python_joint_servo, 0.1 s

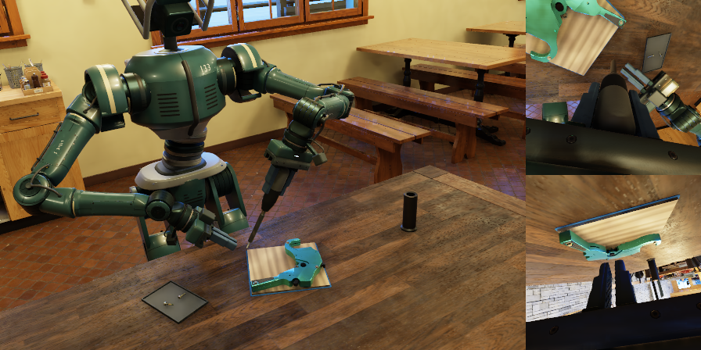R joints 38 48 -73 114 -127 31 -3, 408 -41 103, 33 71 -62, -90 43 1, 7. L joints 71 33 -68 92 98 -88 56, 456 70 245, -19 -41 -89, 4 -91 41, 36. Torso joints 440. Base. Camera 1383 -444 740, -81 43 -39, 49 87 -7
right.servo_j([0.671, 0.835, -1.274, 1.985, -2.216, 0.542, -0.045])
right.gripper.move(0.007)
left.servo_j([1.248, 0.581, -1.190, 1.602, 1.717, -1.532, 0.979])
left.gripper.move(0.036)
torso.move(0.440)
base.move(0.000, 0.000, 0.000)

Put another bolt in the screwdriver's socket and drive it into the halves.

right.servo_j([0.767, 0.912, -1.284, 2.017, -2.099, 0.752, -0.048])
right.gripper.move(0.008)
left.servo_j([1.313, 0.530, -1.223, 1.555, 1.663, -1.585, 1.001])
left.gripper.move(0.000)
